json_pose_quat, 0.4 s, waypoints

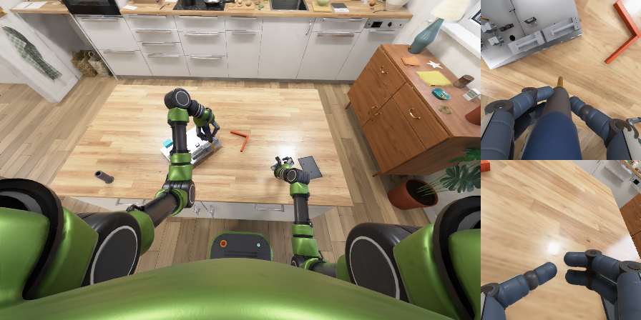R 561 -219 78, 82 -19 -55, 16 -84 52, 8, tips 0 -13 130, 12 12 130, -12 12 131. L 589 173 255, -5 -6 -100, 35 -93 4, 18, tips 0 17 144, 12 -18 146, -12 -20 146. Base. Camera 100 3 876, 50 2 -87, 4 -100 0
{"right": {"position": [0.561, -0.219, 0.078], "rotation": [0.207, 0.858, 0.195, 0.428], "gripper": 0.008, "thumb": [0.000, -0.013, 0.130], "index": [0.012, 0.012, 0.130], "middle": [-0.012, 0.012, 0.131]}, "left": {"position": [0.589, 0.173, 0.255], "rotation": [0.025, 0.983, 0.180, -0.028], "gripper": 0.018, "thumb": [0.000, 0.017, 0.144], "index": [0.012, -0.018, 0.146], "middle": [-0.012, -0.020, 0.146]}, "base": [0.000, 0.000, 0.000]}

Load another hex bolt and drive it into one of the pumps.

{"right": {"position": [0.548, -0.328, 0.070], "rotation": [0.156, 0.953, 0.039, 0.257]}, "left": {"position": [0.580, 0.261, 0.251], "rotation": [0.004, 0.957, 0.288, -0.015], "gripper": 0.003, "thumb": [0.000, -0.010, 0.130], "index": [0.012, 0.005, 0.136], "middle": [-0.012, 0.008, 0.134]}}
